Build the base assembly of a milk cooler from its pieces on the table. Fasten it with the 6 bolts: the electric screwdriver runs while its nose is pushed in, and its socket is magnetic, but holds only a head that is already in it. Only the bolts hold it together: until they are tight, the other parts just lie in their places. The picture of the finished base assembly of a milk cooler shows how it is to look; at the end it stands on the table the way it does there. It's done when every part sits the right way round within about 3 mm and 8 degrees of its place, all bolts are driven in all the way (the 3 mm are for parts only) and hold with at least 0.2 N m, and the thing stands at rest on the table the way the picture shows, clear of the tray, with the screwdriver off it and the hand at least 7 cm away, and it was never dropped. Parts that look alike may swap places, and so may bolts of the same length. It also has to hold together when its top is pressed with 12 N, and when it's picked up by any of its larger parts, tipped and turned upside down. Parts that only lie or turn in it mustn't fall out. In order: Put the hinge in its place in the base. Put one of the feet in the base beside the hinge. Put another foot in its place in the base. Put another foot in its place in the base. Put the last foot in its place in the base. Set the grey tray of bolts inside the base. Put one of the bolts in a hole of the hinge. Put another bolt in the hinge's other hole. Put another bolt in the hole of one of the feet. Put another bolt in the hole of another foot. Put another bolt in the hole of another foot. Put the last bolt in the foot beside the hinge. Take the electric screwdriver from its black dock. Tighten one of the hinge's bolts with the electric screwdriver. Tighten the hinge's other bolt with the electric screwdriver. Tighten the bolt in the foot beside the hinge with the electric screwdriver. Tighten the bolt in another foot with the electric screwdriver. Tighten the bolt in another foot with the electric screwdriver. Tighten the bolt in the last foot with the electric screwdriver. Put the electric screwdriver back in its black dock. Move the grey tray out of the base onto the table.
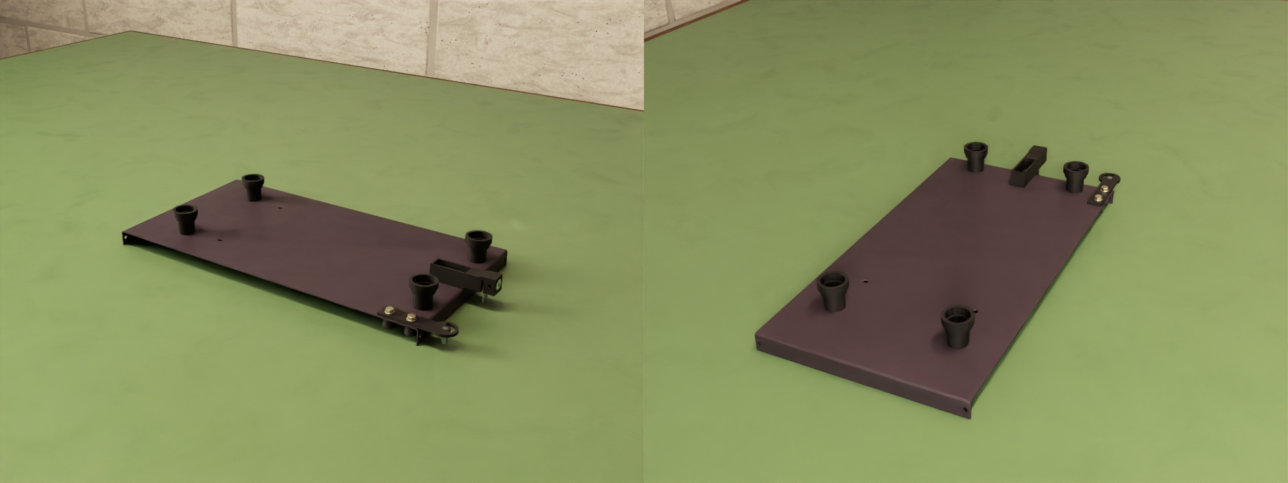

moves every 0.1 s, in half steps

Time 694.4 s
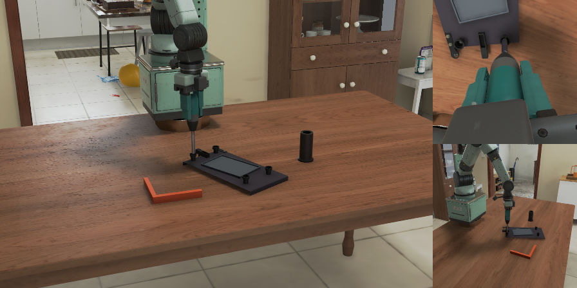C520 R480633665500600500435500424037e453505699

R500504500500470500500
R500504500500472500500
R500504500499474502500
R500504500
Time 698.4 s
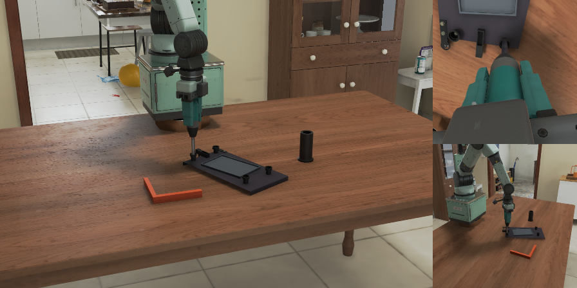C520 R480638665500600500454500411037e453509696

hold
hold
hold
hold
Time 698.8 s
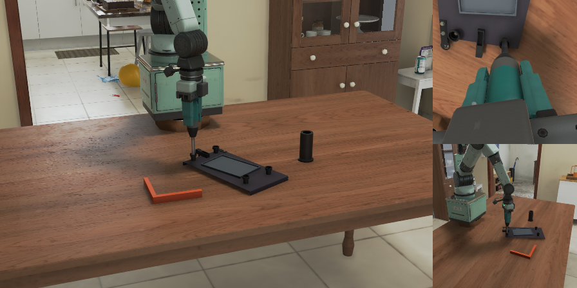C520 R480638665500600500454500411037e453509696

R497508500
hold
R499508502
hold
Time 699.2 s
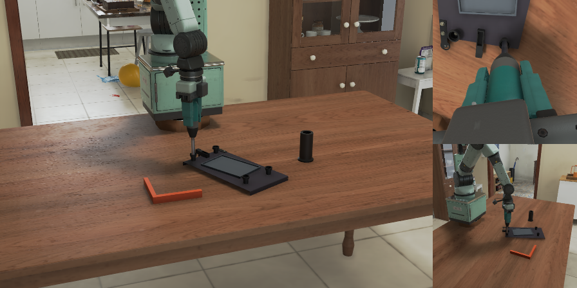C520 R480638665500600500453500412037e452509695

hold
hold
hold
hold
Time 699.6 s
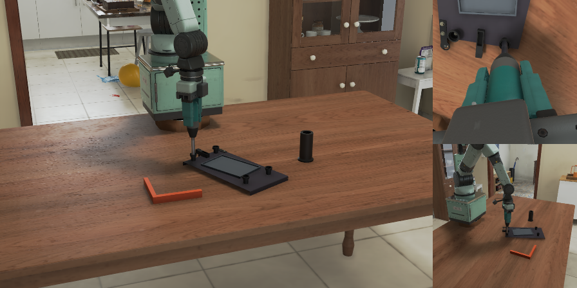C520 R480638665500600500454500411037e453509696

hold
hold
R499508502
hold
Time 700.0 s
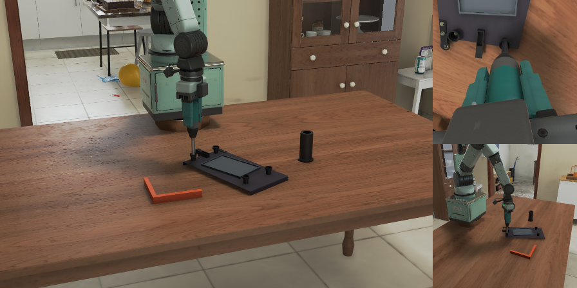C520 R480638665500600500454500411037e453509695

hold
hold
hold
hold
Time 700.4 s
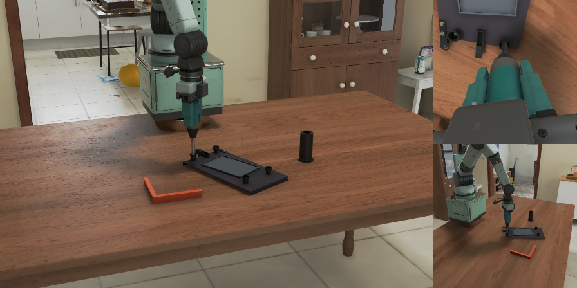C520 R480638665500600500454500411037e453509695

hold
hold
hold
hold
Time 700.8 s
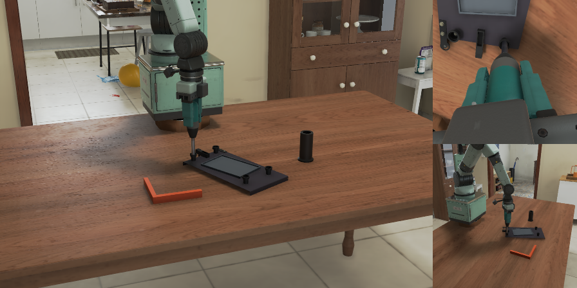C520 R480638665500600500454500411037e453509695

hold
hold
R499508502
hold
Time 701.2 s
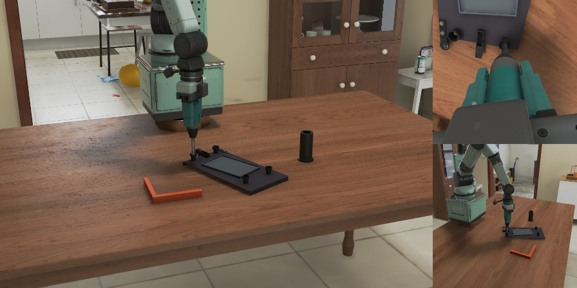C520 R480639665500600500454500411037e453509695

hold
hold
hold
hold
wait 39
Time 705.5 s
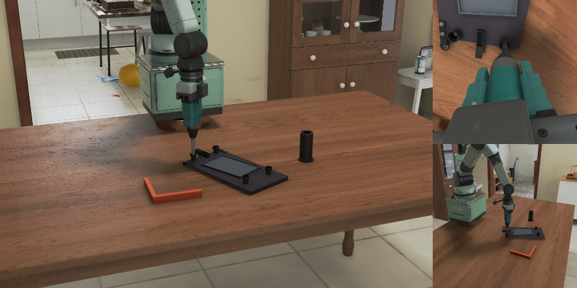C520 R480639665500600500454500411037e453509695

R499500502
R500488500
R500476500
R500470500
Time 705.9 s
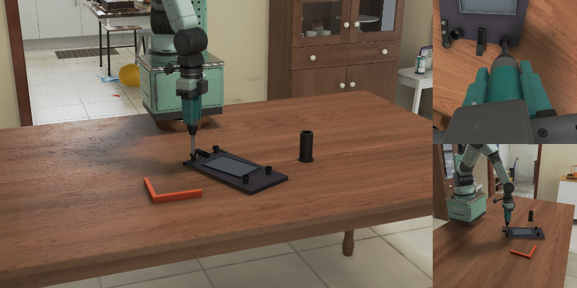C520 R480635665500600500453499412037e452508697

R505466494500502500500
R513470485500508500500
R527474470500514500500
R544480453500518500500e511514483
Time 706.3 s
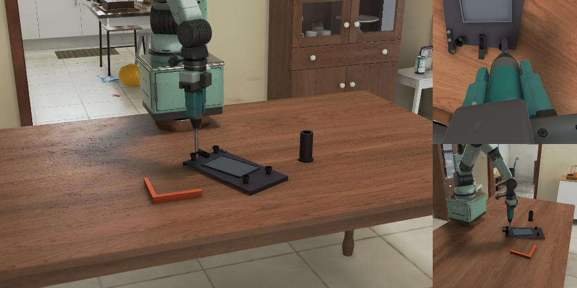C520 R484629660499600500447500415037e452506699

R557486438500518500500
R563492430500516500500
R564494429500516500500
R566496427498516499500
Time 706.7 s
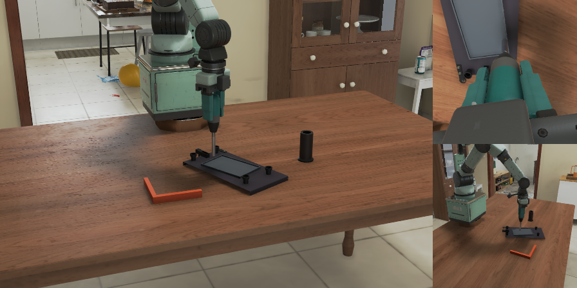C520 R497628645499600500437500423037e458513692

R566498427498516499500
R564500429500516500500
R563502427500518500500
R562508429497518500500
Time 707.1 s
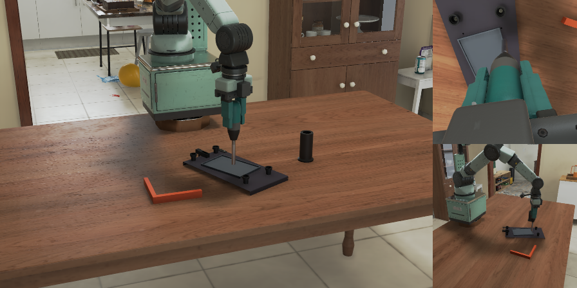C520 R511629630499600501427500431037e467523683

R553514443497518500500
R536518463498516499500
R521516478500512500500
hold
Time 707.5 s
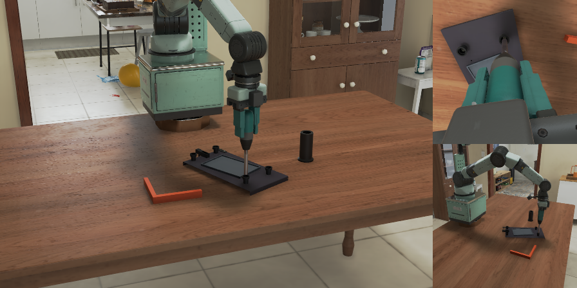C520 R517632623499600500421500439037e475533679

hold
R498498499498500499500
R500498500
hold
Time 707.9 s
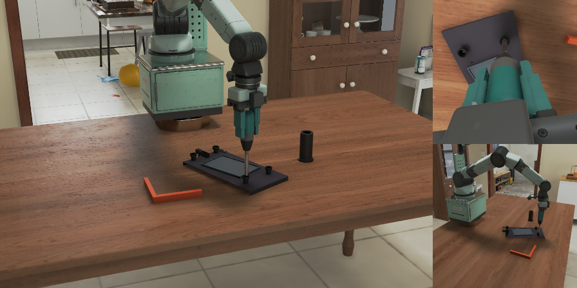C520 R518632623500600500421500439037e475533679

hold
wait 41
R497500503500502500500
R497502503
R499504502500502500500
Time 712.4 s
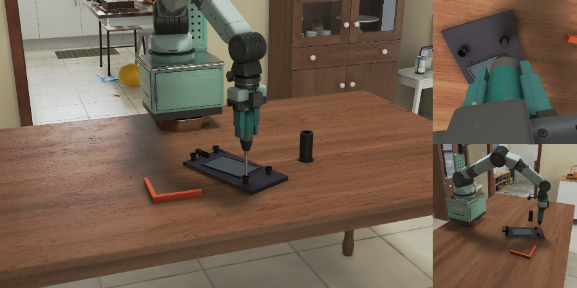C520 R517633623500600500420500440037e475533679

R500504503500502500500
R502504501500502500500
R500504500500502500500
R498504499500504500500
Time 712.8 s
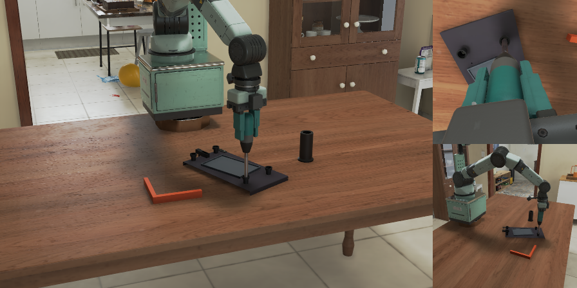C520 R517634623500600500419500441037e475533679

R500504500
R500504500
R500504500
R500502500
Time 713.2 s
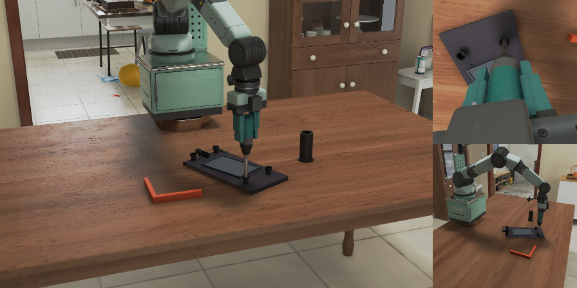C520 R517635623500600500418500442037e475534678

R500502500
R500502500
R498502499
hold
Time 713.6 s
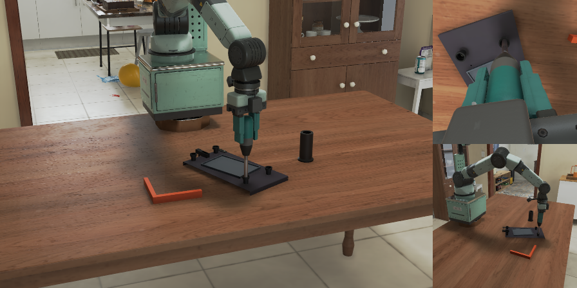C520 R517636623500600500418500442037e475534678

R500500500
R500500500
R500500500
R500500500
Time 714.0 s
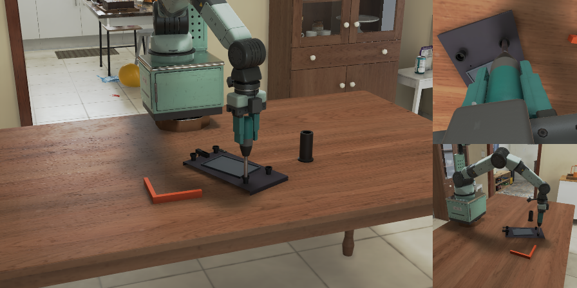C520 R517636623500600500418500442037e475535678

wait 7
R500498500
hold
hold
hold
R500500503
hold
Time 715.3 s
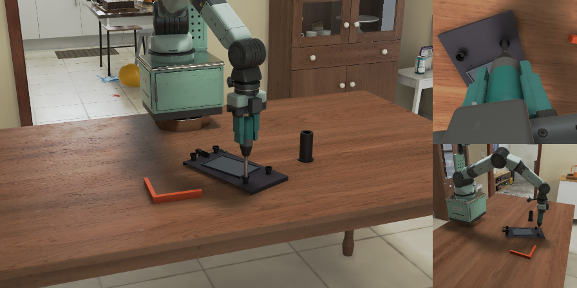C520 R517636623500600500418499442037e476534678

hold
R500500500
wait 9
R499504502
R500508503
R499510502
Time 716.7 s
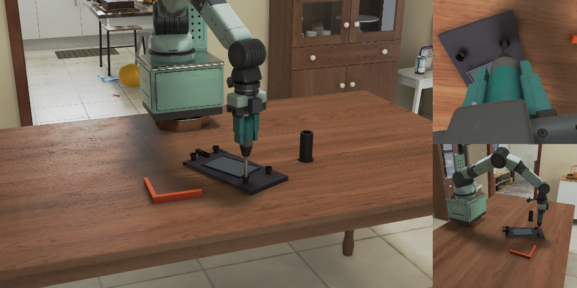C520 R517637623500600499418499442037e476534678

R499510502
R497510503
R497510503
hold
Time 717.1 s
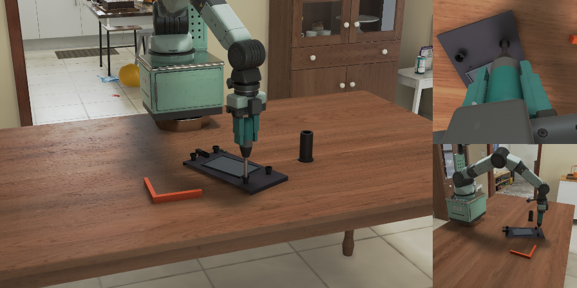C520 R517637623500600499418499442037e476534678

R500508503
hold
hold
R503510500
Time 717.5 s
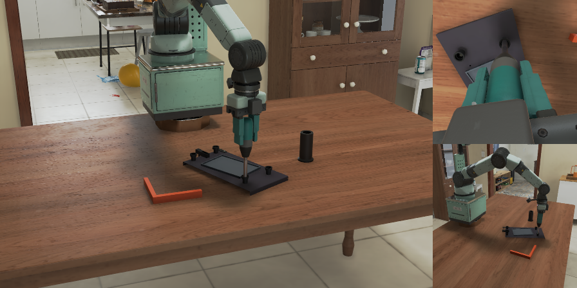C520 R517637624499600500418499442037e476535678

R501510498
hold
hold
hold
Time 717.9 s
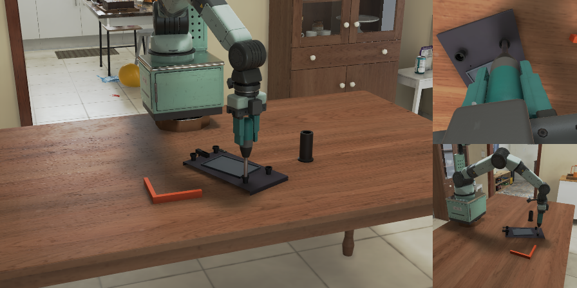C520 R517637623499600500418499442037e476535678

hold
hold
hold
R499510502
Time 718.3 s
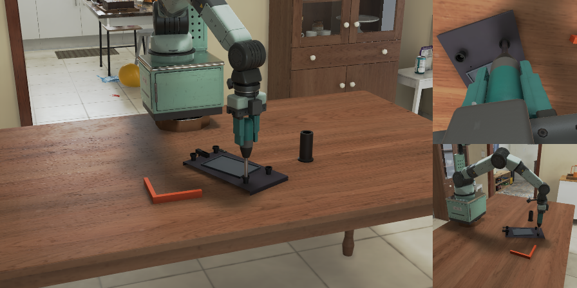C520 R517638623500600500418500442037e476535678

R497504500
R498496499
R497494497
hold
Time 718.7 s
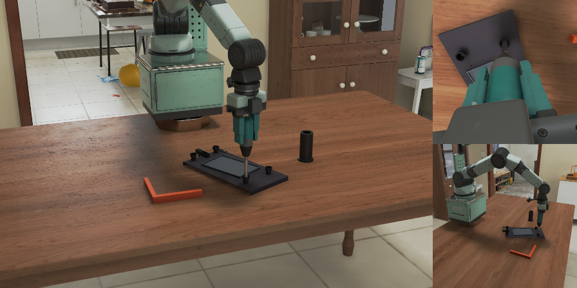C520 R517637623500600500418500442037e475535678

R498498499
hold
hold
hold
hold
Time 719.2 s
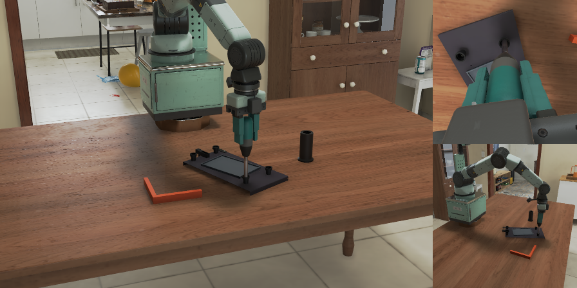C520 R517637623500600500418500442037e475535678

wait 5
R500498500
hold
R502498501
hold
R502500501
R499504502
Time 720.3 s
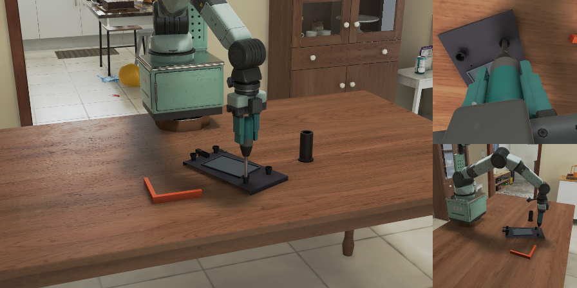C520 R517637623500600500418500442037e476534678

R499506502
R499510502e494508495
R499510502
R497510503
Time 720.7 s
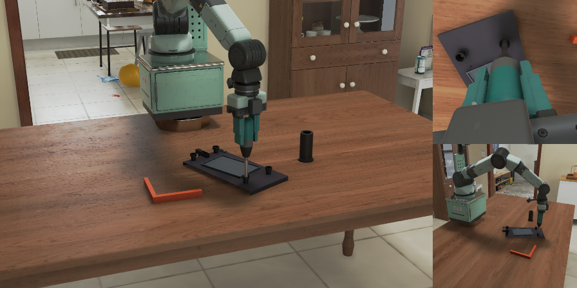C520 R517637623500600499418500442037e475535678

hold
hold
R499508502
hold
